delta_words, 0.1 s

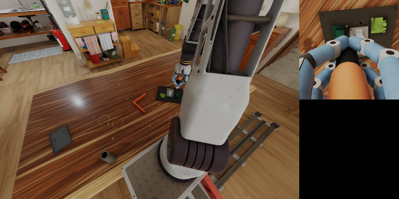R 197 455 533, -4 100 1, -97 -4 25, 0, tips 20 -6 145, 18 5 146, -18 4 145, -18 -9 146. Base. Head -34 50. Camera 1379, 0 77 64, 100 0 0

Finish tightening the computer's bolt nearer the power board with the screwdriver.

R left 2 up 1 near 4 open 1t499509496i500485492m500486493r500517492
